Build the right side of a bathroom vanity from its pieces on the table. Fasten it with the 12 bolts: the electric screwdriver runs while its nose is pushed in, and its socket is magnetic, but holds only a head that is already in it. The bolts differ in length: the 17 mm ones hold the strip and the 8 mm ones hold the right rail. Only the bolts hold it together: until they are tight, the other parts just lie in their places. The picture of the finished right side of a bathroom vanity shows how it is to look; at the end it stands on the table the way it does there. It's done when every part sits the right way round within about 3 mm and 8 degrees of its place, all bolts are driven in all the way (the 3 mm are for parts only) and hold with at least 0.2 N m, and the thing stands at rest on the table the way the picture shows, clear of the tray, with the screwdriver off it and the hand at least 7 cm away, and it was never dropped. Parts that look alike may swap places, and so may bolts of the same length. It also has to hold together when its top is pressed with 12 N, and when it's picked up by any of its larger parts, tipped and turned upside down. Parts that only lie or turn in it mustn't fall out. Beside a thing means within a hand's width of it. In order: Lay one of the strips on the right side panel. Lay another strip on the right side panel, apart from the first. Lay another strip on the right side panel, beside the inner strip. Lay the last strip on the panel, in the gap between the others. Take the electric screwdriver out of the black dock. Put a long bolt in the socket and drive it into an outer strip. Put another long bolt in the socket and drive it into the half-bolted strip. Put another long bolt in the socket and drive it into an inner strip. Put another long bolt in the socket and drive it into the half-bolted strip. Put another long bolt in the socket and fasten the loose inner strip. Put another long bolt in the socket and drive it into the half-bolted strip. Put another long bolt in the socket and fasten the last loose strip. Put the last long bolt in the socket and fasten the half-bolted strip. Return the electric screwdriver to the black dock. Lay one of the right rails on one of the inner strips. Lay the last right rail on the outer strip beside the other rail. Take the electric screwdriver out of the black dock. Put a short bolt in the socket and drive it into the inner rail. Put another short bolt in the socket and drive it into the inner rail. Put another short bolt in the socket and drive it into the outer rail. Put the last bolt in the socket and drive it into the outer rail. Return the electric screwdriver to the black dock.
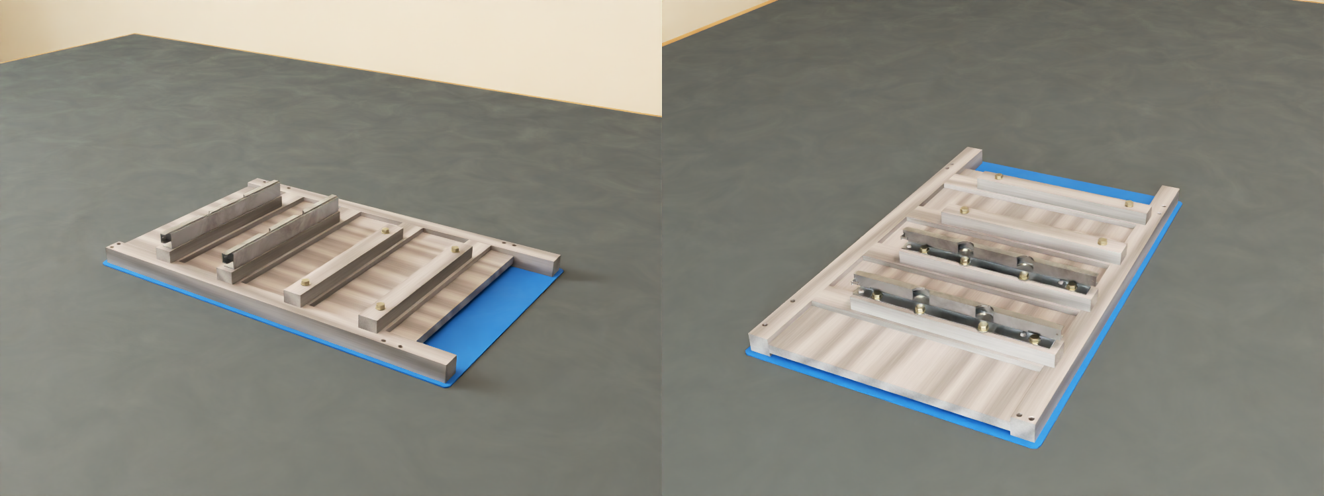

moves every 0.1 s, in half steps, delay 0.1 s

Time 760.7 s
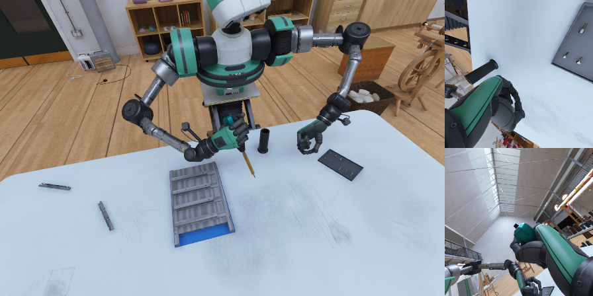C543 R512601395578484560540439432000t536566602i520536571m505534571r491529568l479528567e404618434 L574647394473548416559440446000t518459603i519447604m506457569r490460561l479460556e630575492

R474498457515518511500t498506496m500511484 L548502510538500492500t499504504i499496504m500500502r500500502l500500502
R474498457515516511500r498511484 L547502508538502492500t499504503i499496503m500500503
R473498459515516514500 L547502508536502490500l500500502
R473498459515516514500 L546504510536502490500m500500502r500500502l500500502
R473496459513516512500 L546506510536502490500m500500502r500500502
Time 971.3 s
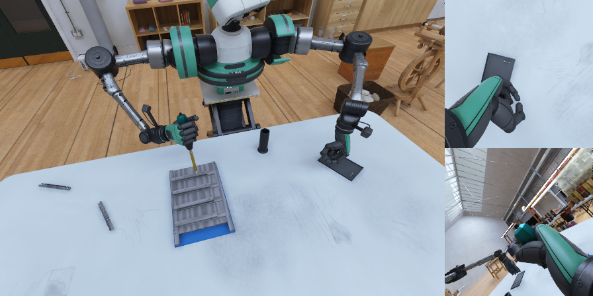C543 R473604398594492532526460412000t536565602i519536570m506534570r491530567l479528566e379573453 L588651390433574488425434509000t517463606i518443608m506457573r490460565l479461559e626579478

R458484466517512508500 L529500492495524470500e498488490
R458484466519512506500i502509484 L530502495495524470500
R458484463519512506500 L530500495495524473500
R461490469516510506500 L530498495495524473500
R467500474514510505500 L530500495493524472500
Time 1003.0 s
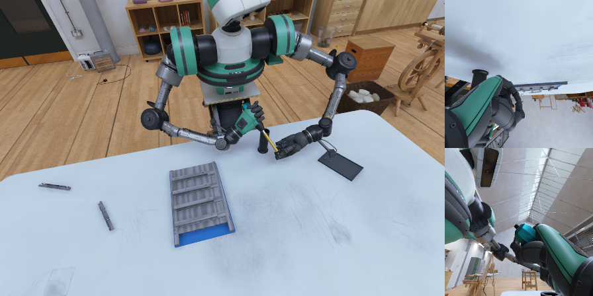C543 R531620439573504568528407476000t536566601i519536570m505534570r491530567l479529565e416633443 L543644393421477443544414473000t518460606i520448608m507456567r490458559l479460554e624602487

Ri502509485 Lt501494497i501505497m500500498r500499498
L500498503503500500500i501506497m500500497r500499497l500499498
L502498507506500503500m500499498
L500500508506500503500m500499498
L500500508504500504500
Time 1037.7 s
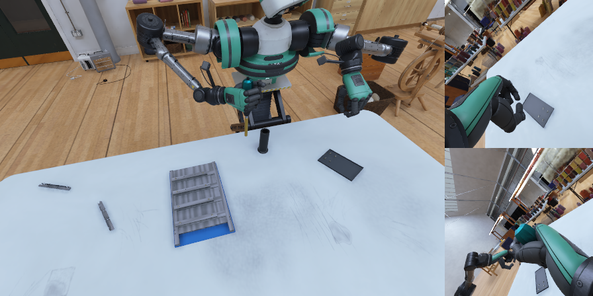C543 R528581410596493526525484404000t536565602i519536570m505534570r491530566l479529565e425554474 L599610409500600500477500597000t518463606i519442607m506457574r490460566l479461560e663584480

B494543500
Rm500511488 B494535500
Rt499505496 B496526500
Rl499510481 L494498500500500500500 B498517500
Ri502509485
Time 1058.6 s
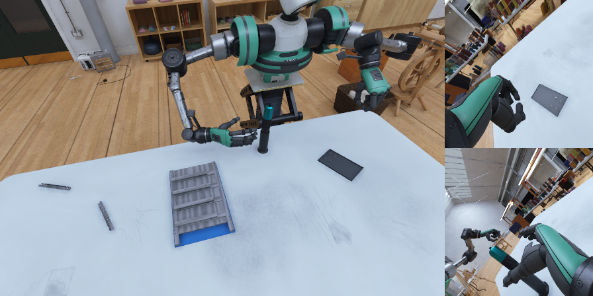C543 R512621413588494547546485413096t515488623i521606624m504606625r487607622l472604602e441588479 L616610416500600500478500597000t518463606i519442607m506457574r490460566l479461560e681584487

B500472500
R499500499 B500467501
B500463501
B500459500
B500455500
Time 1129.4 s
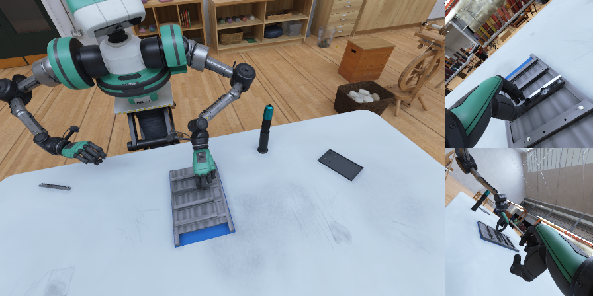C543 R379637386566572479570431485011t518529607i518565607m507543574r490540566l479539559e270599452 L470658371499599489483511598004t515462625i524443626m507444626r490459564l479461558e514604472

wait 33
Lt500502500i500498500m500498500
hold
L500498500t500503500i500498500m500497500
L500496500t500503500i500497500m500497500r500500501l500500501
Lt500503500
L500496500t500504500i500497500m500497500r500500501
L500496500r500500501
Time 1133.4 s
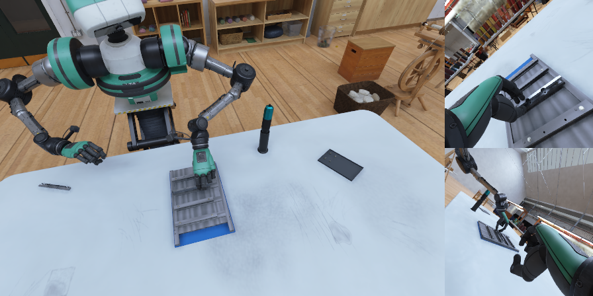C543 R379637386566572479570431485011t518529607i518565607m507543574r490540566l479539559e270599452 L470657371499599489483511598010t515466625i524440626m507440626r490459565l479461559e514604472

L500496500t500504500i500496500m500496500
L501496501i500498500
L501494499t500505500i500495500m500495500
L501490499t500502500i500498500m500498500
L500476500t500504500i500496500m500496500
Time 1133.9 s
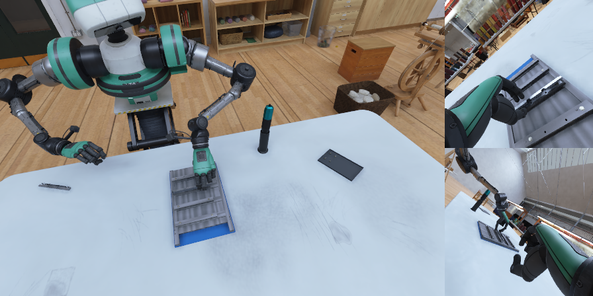C543 R379637386566572479570431485011t518529607i518565607m507543574r490540566l479539559e270599452 L470656372499599489483511598020t515471625i524436626m507436626r490459566l479461559e514603472

L499458501t500502500m500498500
L496440502t500503500i500497500m500497500
L496434502t500502500
L499444501
L501462499
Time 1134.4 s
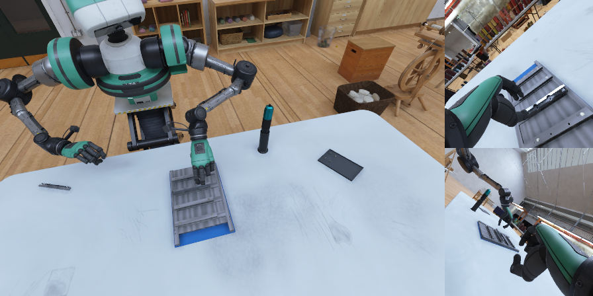C543 R379637386566572479570431485011t518529607i518565607m507543574r490540566l479539559e270599452 L470647371499599488483511598029t515475625i524431626m507431626r490459566l479461559e515600472

L501482499500500500500
L500492500
hold
hold
hold
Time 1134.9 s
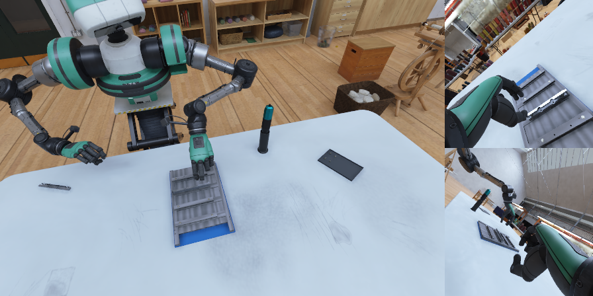C543 R379637386566572479570431485011t518529607i518565607m507543574r490540566l479539559e270599452 L470640371499599488482511598030t515476625i524431626m507430626r490459566l479461559e516599471

hold
hold
hold
hold
hold
hold
hold
hold
hold
L500500500
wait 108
R500498497500502500500
R498496487499504499500
R498492473497510497500
R494488459496514496500e504508493
R492484447494520495500
R489482432494526495500e505512488
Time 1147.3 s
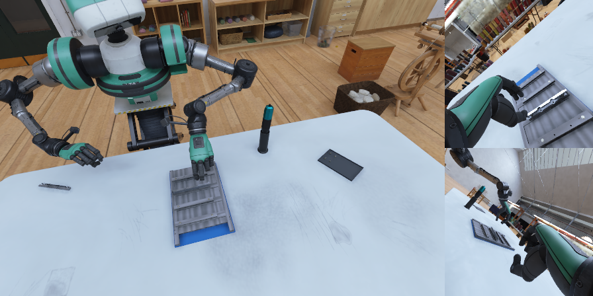C543 R378636381566570474568429482011t518529607i518565607m507543574r490540566l479539559e271600451 L470640371499599488482511598030t515476625i524431626m507430626r490459566l479461559e516599471

R486480421495530493500
R480478413495532493500e511516483
R477476407497536494500
R472478403498538496500
R469480401500540497500
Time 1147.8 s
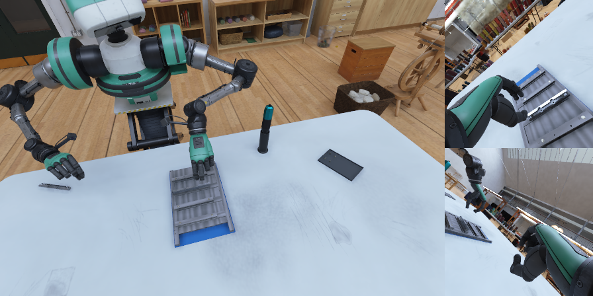C543 R374630359560566454557425468011t518529607i518565607m507543574r490540566l479539559e273604447 L470639371500599488482512598030t515476625i524431626m507430626r490459566l479461559e516598471

R468482399504540498500
R468486402509538503500e518514460
R470490409513536504500
R474496419517532508500e525514455
R480496427520528511500e526510451
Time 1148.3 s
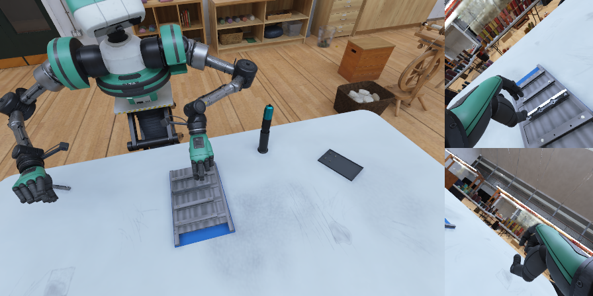C543 R365627333543569441543427446011t518529607i518565607m507543574r490540566l479539559e278608437 L470640371499599488482511598030t515476625i524431626m507430626r490459566l479461559e516599471

R491498439524520512500e529504448
R497498451526514513500
R506494462527508515500
R510492474529502516500
R518486487530496517500
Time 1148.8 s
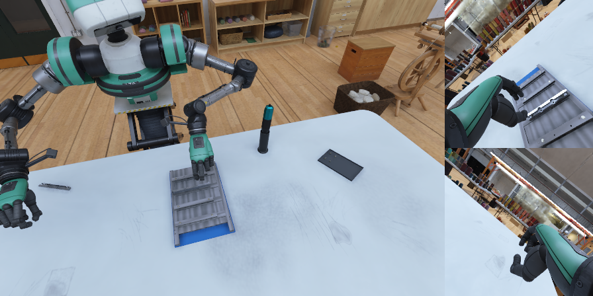C543 R362627319526582450539443427011t518529607i518565607m507543574r490540566l479539559e285607424 L470640371500599488482511598030t515476625i524431626m507430626r490459566l479461559e516598471

R521480495529492519500
R523476505528488517500e527474454
R522472512525484517500e523464458
R520468516523480516500e520460461
R519462521522478515500
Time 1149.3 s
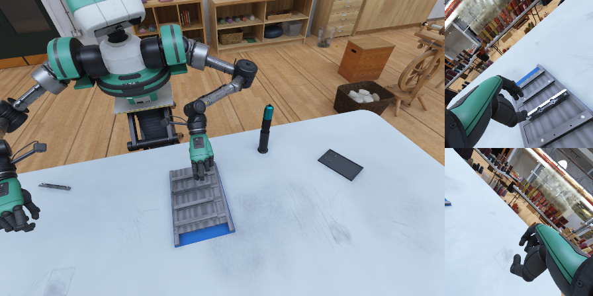C543 R366623318515596474550470419010t518529607i518565607m507543574r490540566l479539559e292600411 L470640371499599488482511598030t515476625i524431626m507430626r490459566l479461559e516599471

R516464523519480515500e519464471
R514464524516480512500e515462475
R509466522515482511500
R508472521513484509500e512472484
R506472517510486507500
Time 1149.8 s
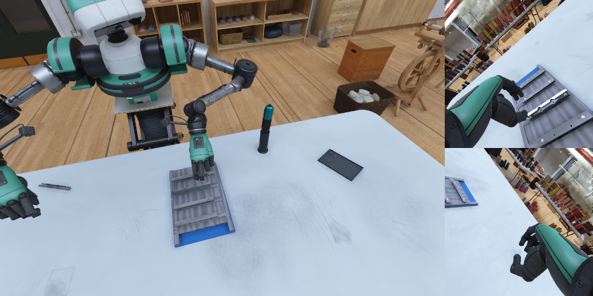C543 R370615324505600493567492426010t518529607i518565607m507543574r490540566l479539559e296591404 L470640371499599488482511598030t515476625i524431626m507430626r490459566l479461559e516599471

R502478513506490505500
R502488510504494504500e503488494
R500492506
R500496500500498500500
R500498500
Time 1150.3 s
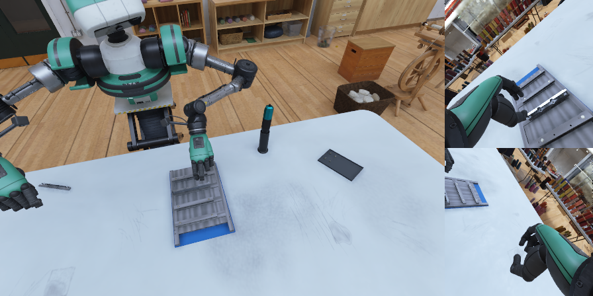C543 R371610328500600500574500433010t518529607i518565607m507543574r490540566l479539559e297587402 L470640372499599488482511598030t515476625i524431626m507430626r490459566l479461559e516599471

hold
hold
hold
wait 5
R497502503500502500500
R488512513501508499500
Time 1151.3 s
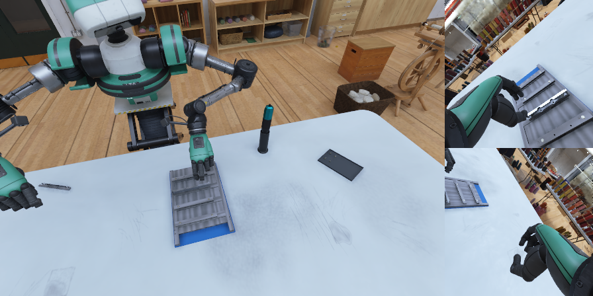C543 R371609328500600500575500433010t518529607i518565607m507543574r490540566l479539559e297587402 L470640371499599488482511598030t515476625i524431626m507430626r490459566l479461559e516599471

R475524524501514496500t500499500
R457538537503522494500
R445548547504526493500i500501500
R438554555504530493500
R440554556503530491500
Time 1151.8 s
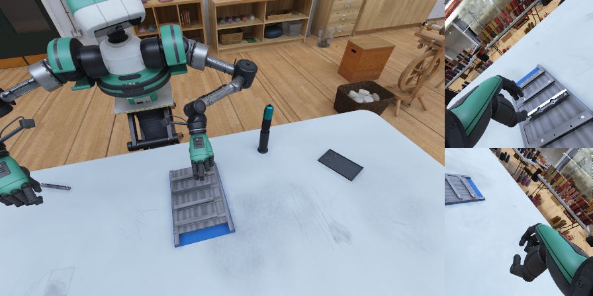C543 R362618337504600501562498421011t518528607i518566608m507543574r490540566l479539559e287588411 L470640371499599488483511598030t515476625i524431626m507430626r490459566l479461559e516599471

R441554557503530491500
R443554556505532491500t500499500i500501500
R443556553505532491500
R441556552504530493500
R440558553504530493500
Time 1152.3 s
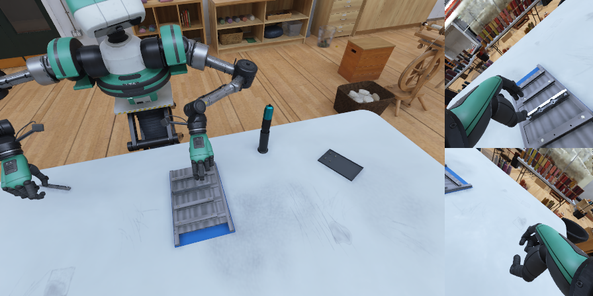C543 R347633351513599501537497407013t518527607i518567608m507543574r490540566l479539559e272581432 L470640371499599488482511598030t515476625i524431626m507430626r490459566l479461559e516599471

R438556555504532493500
R437556556503532491500
R437554556503532491500
R438556555504530493500e495468550
R441556552504530493500
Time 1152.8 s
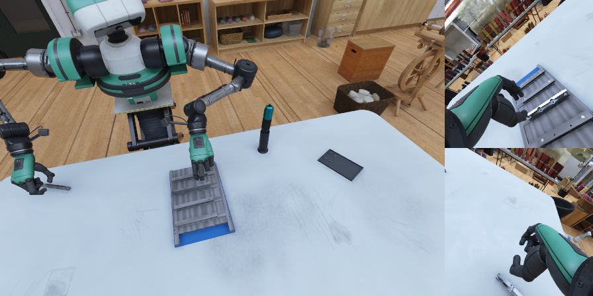C543 R331647365520598499509497400013t518527607i518567608m507543574r490540566l479539559e268568448 L470640371499599488482511598030t515476625i524431626m507430626r490459566l479461559e516599471

R444554552504530493500
R448548547504528493500
R459536538503522494500
R473524526501516496500
R488514513
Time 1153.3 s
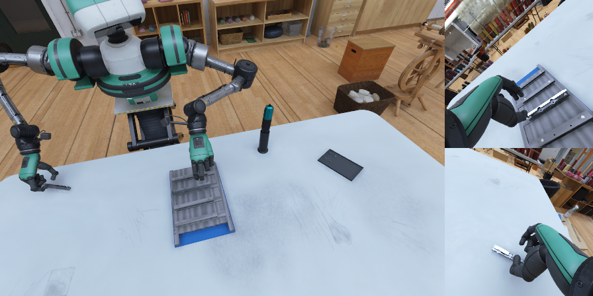C543 R318659377526597496486500401013t518527607i518567608m507543574r490540566l479539559e267564458 L470640371499599488482511598030t515476625i524431626m507430626r490459566l479461559e516599471

hold
hold
hold
hold
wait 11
R499508501
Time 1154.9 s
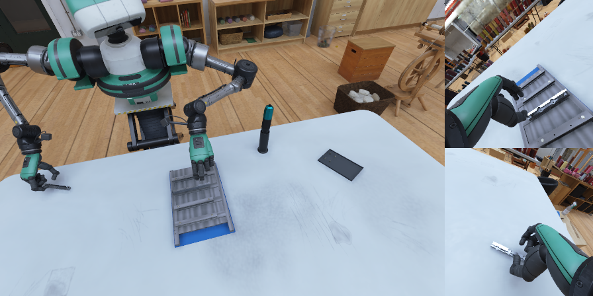C543 R318661378526597496484500401013t518527607i518567608m507543574r490540566l479539559e267564459 L470640371499599488482511598030t515476625i524431626m507430626r490459566l479461559e516599471

R499522501500502500500
R500528500
R500524500
R500520500
R501518501
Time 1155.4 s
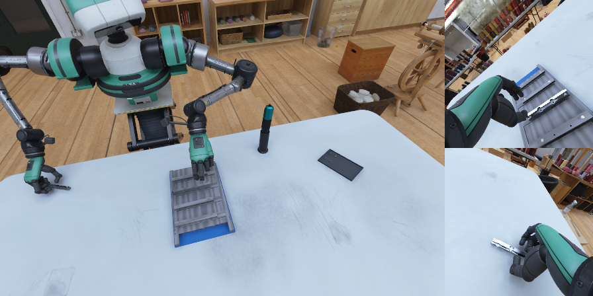C543 R317666378526597496483500401013t518527607i518567608m507543574r490540566l479539559e267567457 L470640371499599488482511598030t515476625i524431626m507430626r490459566l479461559e516599471

R501512501
hold
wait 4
R500500500
R500502500
hold
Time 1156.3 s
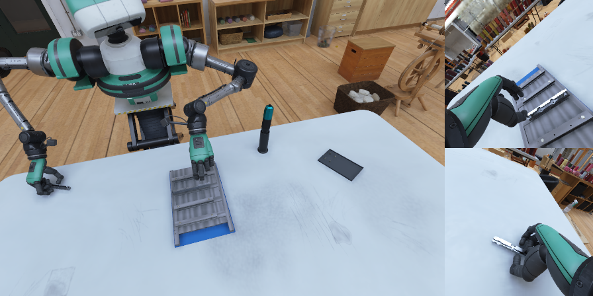C543 R317668378526597496483500401013t518527607i518567608m507543574r490540566l479539559e267569455 L470640371499599488482511598030t515476625i524431626m507430626r490459566l479461559e516599471

R500502500
hold
R500504500t499500500
Rt500501500
Rt500503499i500497499m500500499r500500499l500500499
Rt500506498i501495498m500500497r500500497l500500498
Rt500507498i501494498l501500497
Rm500500497r500500497l501501497
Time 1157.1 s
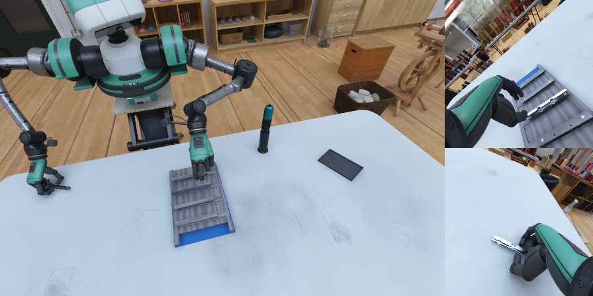C543 R317669378526597496483500401008t518531605i518564606m507543572r490540564l479539558e267569455 L470640372499599488482511598030t515476625i524431626m507430626r490459566l479461559e516599471

R500500500t500503500i500497500m500500497r500500497
Ri500499500m500500497r500500497l500500498
Rt500502500i500498500m500500497r500500497l500500498
R500502500m500500497r500500497l500500498
Rt500504499i500496499m500500497l500501498
Rt500503500i500497500m500500497r500501497l500501498
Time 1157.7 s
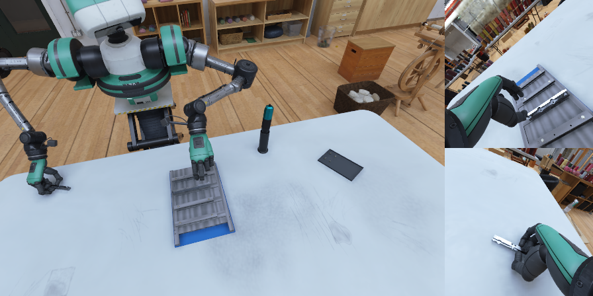C543 R317669378526597496483500401002t518535604i518560606m507543567r490540560l479540554e267569455 L470640371499599488482511598030t515476625i524431626m507430626r490459566l479461559e516599471

R500504500t500502500i500498500
Rt500501501m500501499l500501499
R500502500t500500501i500500501m500501501r499501501l500500501
Rt500502500i500498500
Rt500504499i500496499m500501500r499501500l500500501
Ri501496498m500501499l500501499
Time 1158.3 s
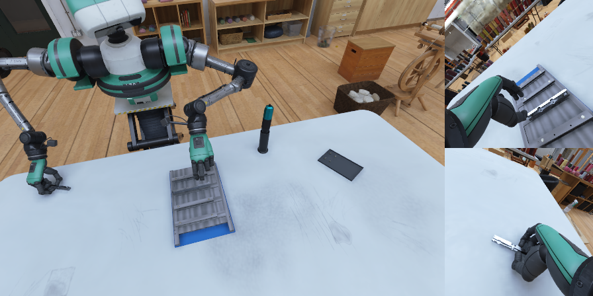C543 R317669378526597496483500401002t518535605i518560607m507544566r490542558l479541553e267569455 L470640372499599488482511598030t515476625i524431626m507430626r490459566l479461559e516599471

Rt500505498i501495498m500501498r500501498
hold
Rl500500499
Rm500500499
Re503482479
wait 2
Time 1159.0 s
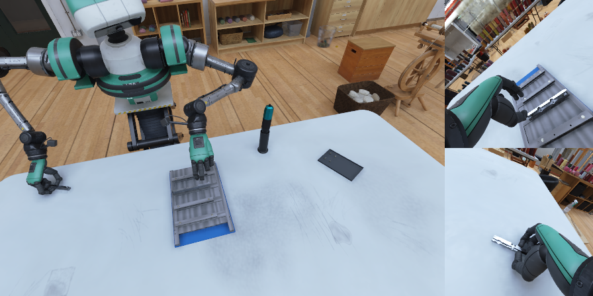C543 R317669378526597495483500401002t518535605i518560607m507545563r490543556l478542551e267568454 L470640372499599488482511598030t515476625i524431626m507430626r490459566l479461559e516599471

hold
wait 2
R500500500 L497498500
R499488501 L490498499503496503500
R499474501 L481498496506494508500
R500458500 L473498494512492514500
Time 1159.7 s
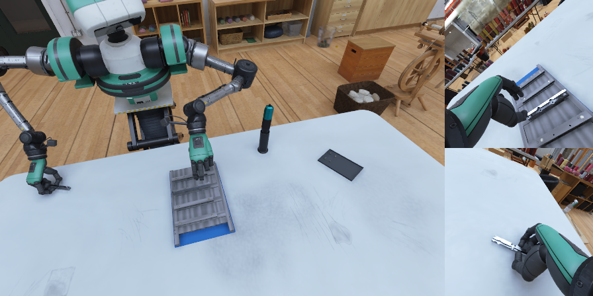C543 R317669378526597496483500401002t518535605i518560607m507545563r490543556l478542551e267566453 L470640372499599488482511598030t515476625i524431626m507430626r490459566l479461559e515599471

R504446498499498499500 L466498493515490516500
R515432492496494499500 L461498492516488518500
R529428483492488500500 L460498490516486518500
R550436470487480502500 L460498490518486519500
R566448458483474501500 L459498492518486519500
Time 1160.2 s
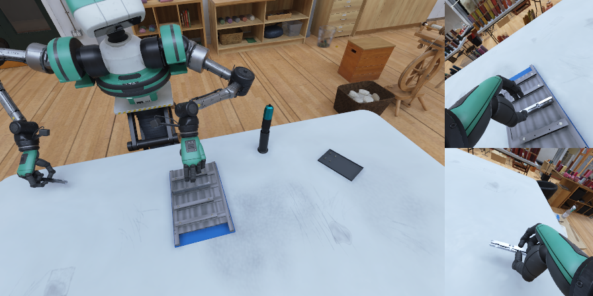C543 R320653376526596494487497401002t517535605i518560607m507545563r490543556l478542551e269558458 L460639370485599501472495596030t515476625i524431626m507430626r490459566l479461559e511603462

R576456450482470499500 L457498490516486518500e479506461
R577458449482470499500 L457498490516486518500
R579458450479470499500 L459498492518486519500
R579458450479470499500 L460500493516488521500
R579456448479470499500 L460500493516488521500
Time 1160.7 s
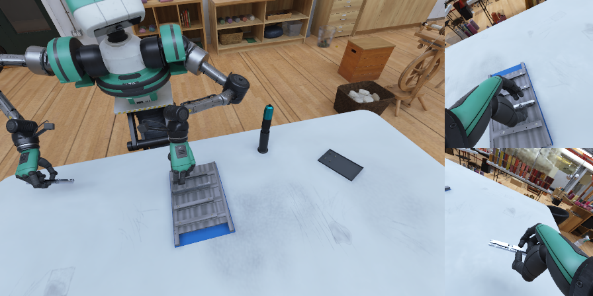C543 R339641364528595485513481403002t517535605i518560607m507545563r490543556l478542551e268564449 L448639368468594513462475589030t515476625i524431626m507430626r490459566l479461559e505606452

R577458449480470501500 L459500492518486519500
R575464455479470499500 L457498493518486519500
R572476466479470499500t501505499 L457498493516486518500
R570492483479470499500 L457498493516486518500
R566508499479468499500 L457498493516488521500
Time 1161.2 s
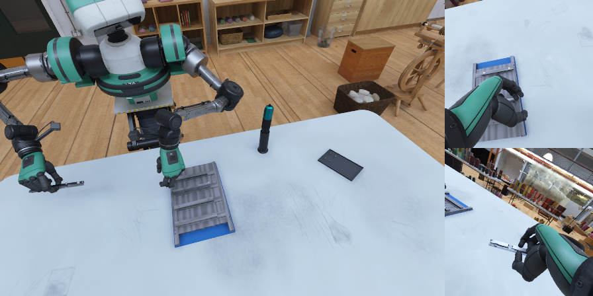C543 R359632352533592477538465415002t517535605i518560607m507545563r490543556l478542551e270578437 L436638367450584522458455579030t515476625i524431626m507430626r490459566l479461559e498609444

R563524515479468499500t501505498 L457498493516488521500
R562534522479470499500 L457500493516486518500
R560538526479470499500 L459500494516486518500
R559538528480468501500 L459500494516486518500
R559536528480468501500 L457504496516488518500
